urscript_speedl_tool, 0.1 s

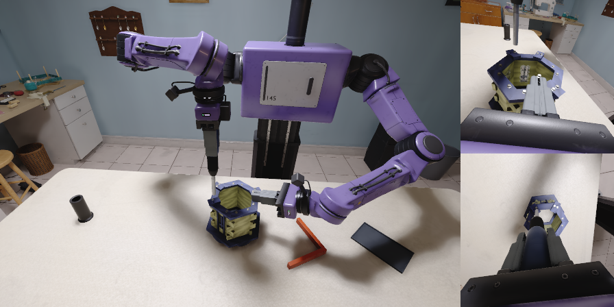R -41 293 468, 3 100 0, 8 0 100, 34. L 83 471 475, -88 25 41, 42 0 91, 2. Base. Camera 620, 1 56 83, 100 -1 0

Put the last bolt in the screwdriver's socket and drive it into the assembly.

speedl(in_tool([-0.165, 0.007, -0.020, 0.00, 0.00, 0.00]), a=5) # right
rq_move(188) # right
speedl(in_tool([0.062, 0.017, -0.080, -0.22, 0.08, 0.04]), a=5) # left
rq_move(246) # left
set_base([0.000, 0.000, 0.00])
